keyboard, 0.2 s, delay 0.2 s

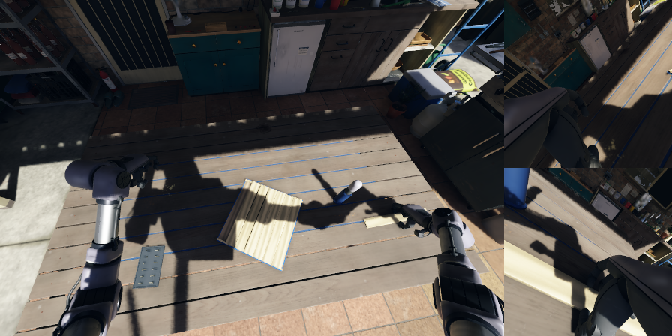R 671 837 216, 0 100 0, -3 0 100, 21, tips 15 21 108, 23 70 109, 5 45 63, -12 43 56, -28 40 51. L -385 606 317, 0 100 0, -17 0 -99, 30, tips 15 -15 109, 24 -78 109, 5 -44 74, -11 -40 66, -27 -38 59. Base. Head 0 60. Camera 1595, 0 87 50, 100 0 0

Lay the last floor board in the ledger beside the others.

R> d1 r33 w1 x15 index -1 -1 -1
